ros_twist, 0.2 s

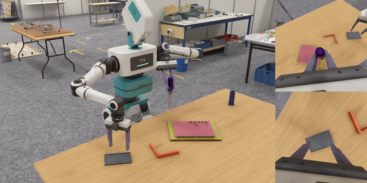R 484 -453 83, -1 0 -100, 87 50 -1, 90. L 436 -16 301, 51 -24 -83, -42 -91 0, 32. Base. Camera 1537 -1153 925, -72 58 -38, 63 78 -2

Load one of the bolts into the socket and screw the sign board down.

right_twist: {linear: {x: 0.047, y: -0.152, z: -0.054}, angular: {x: 0.00, y: 0.00, z: 0.00}}
right_gripper: {position: 0.090}
left_twist: {linear: {x: 0.000, y: 0.000, z: 0.000}, angular: {x: 0.00, y: 0.00, z: 0.00}}
left_gripper: {position: 0.000}
cmd_vel: {linear: {x: 0.000, y: 0.000}, angular: {z: 0.00}}
